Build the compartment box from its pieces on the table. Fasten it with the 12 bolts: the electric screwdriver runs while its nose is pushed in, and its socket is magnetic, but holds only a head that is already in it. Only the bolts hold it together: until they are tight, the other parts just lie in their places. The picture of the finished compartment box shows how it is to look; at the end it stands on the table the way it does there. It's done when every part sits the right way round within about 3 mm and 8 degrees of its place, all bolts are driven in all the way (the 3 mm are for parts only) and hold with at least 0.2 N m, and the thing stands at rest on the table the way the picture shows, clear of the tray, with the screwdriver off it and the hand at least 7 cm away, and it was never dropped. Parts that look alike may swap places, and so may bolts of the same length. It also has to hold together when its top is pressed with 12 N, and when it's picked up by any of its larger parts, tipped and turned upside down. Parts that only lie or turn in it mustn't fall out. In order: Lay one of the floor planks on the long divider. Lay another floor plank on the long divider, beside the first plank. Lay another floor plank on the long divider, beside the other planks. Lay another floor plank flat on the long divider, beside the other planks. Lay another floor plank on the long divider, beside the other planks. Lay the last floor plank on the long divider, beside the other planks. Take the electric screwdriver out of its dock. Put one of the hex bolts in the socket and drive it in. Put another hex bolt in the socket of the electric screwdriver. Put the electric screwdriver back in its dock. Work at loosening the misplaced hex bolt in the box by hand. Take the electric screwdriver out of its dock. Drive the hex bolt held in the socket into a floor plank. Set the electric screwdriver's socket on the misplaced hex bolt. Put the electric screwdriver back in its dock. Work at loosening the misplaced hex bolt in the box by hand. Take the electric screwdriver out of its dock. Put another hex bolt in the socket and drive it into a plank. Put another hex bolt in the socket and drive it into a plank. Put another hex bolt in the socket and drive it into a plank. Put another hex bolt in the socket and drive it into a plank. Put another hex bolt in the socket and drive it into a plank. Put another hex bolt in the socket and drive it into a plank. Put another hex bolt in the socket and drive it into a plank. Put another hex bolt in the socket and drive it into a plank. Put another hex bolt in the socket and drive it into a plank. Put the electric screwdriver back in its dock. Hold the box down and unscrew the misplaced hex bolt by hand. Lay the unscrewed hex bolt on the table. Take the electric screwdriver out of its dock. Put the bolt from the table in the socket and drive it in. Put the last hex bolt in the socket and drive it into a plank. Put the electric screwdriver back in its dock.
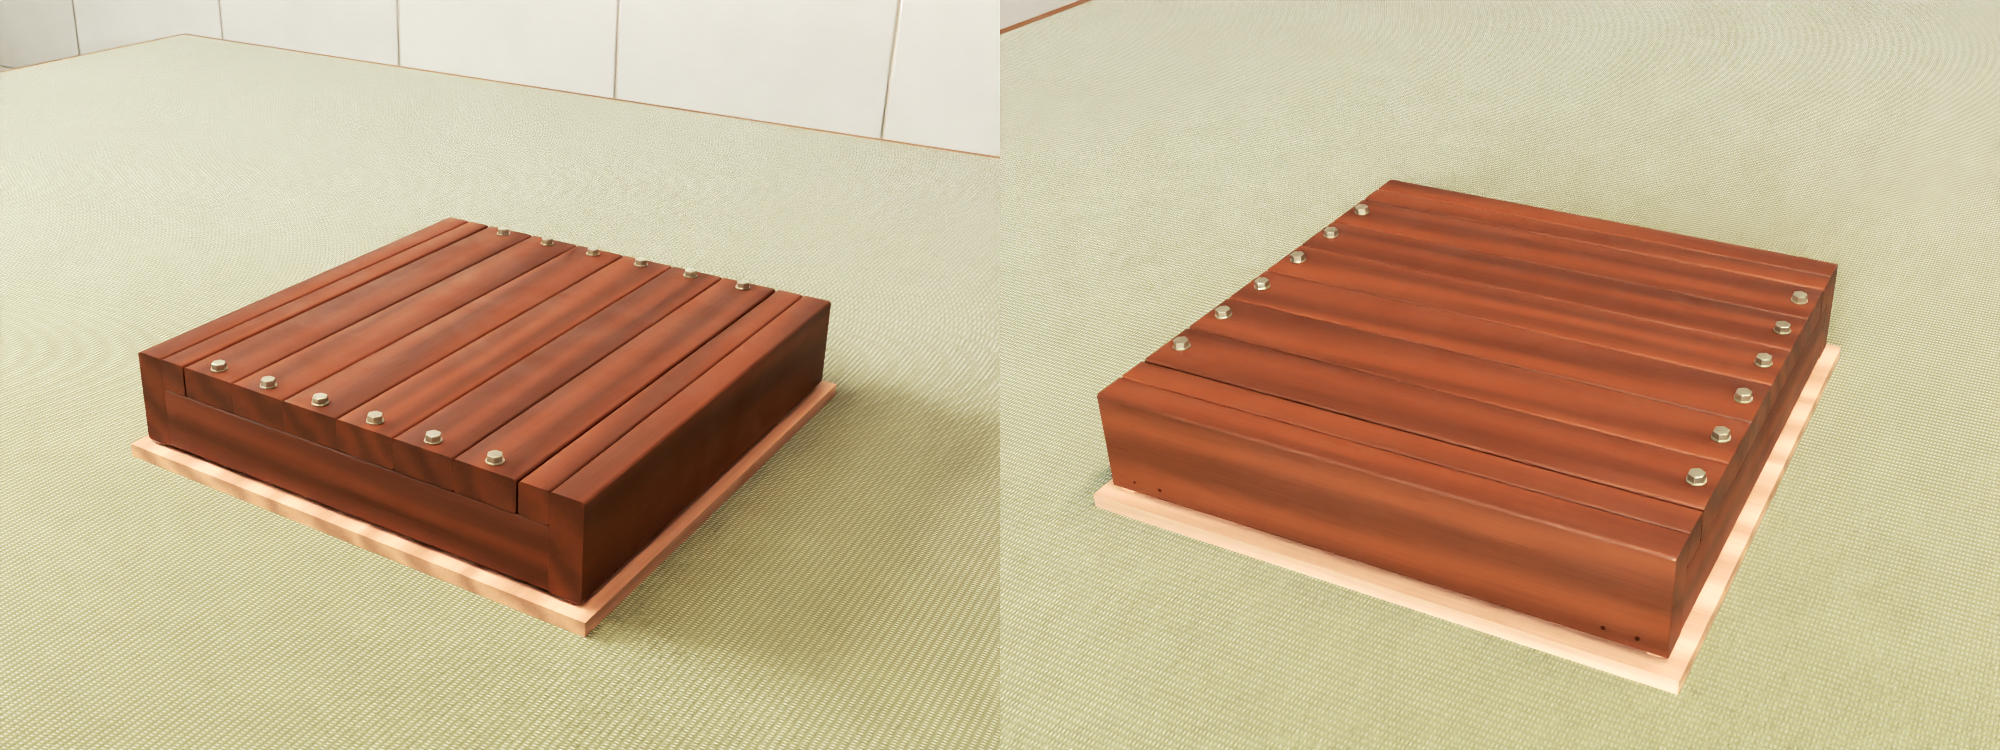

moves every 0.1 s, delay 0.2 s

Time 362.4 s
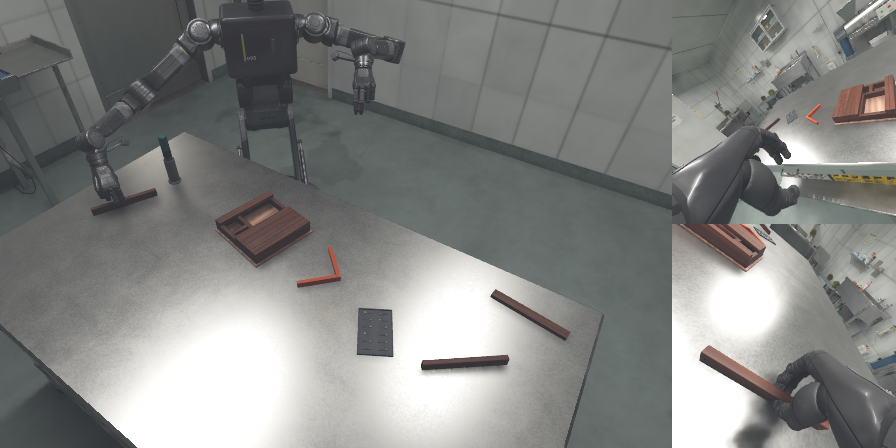C544 R307762551501600500552500415009t515534624i524557626m506558625r490543556l478542551e312707644 L519700605500595468503532595037t515479624i524427625m506427625r490460566l479461560e555689709

R505468502501501500500 L459499484487504492500
R513467503503502499500e490489504 L456499482485505492500
R524471503504502498500 L455498482484505491500
R534475502505503497500 L454499482484505491500
R543481502506504497500 L454499483484505491500
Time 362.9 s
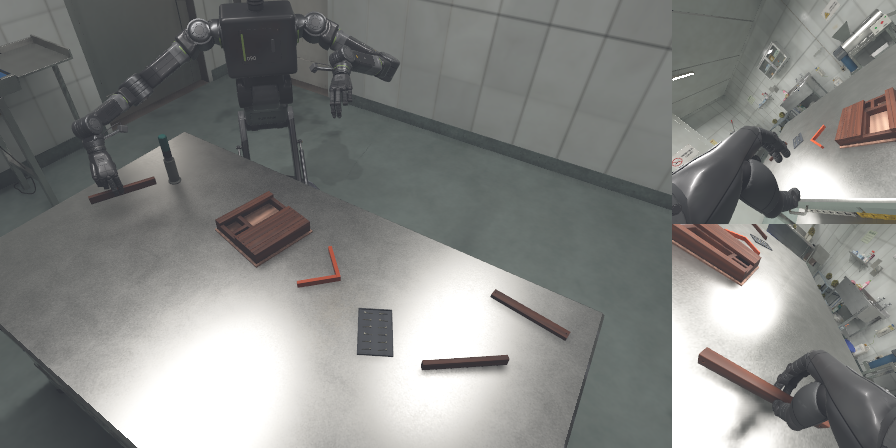C544 R309749551501600502551501414009t515534624i525557626m506558625r490543556l478542551e308704646 L501699596508586450515549586044t515483624i524424625m506423625r490460566l479461560e549701696

R548485502507505497500i497488495 L454500483484505491500
R550489503508505497500 L456500483485505491500
R550489504508505496500 L458501483485505492500e469521480
R551490505507505496500 L463502482486504493500
R551488505507505496500 L469504481488503494500
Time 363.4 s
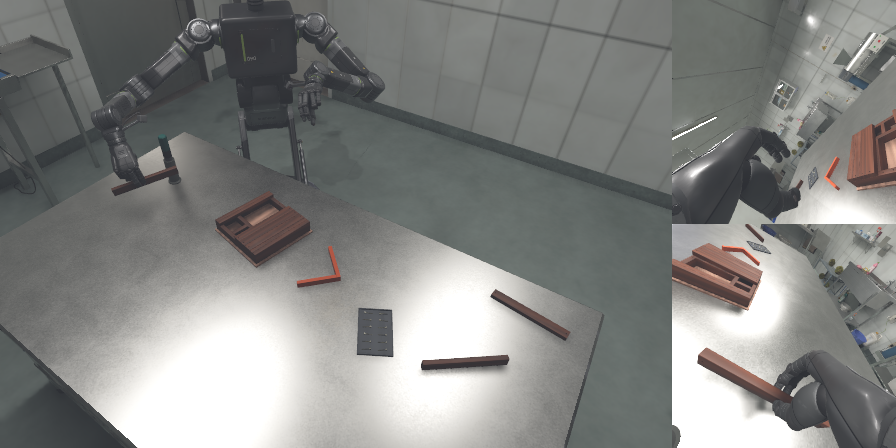C544 R333740553507599514544510411009t515534624i524557625m506558625r490543556l478542551e310703644 L474699585516565426533568566044t515483624i524424625m506423625r490460566l479461560e533717681

R551489505508505497500 L478506481492503495500
R551488504508505497500t504518494 L487507483494502497500
R553488505508505496500 L494506486496501498500
R552488504507505496500 L499506490
R551488504507505496500 L502503494
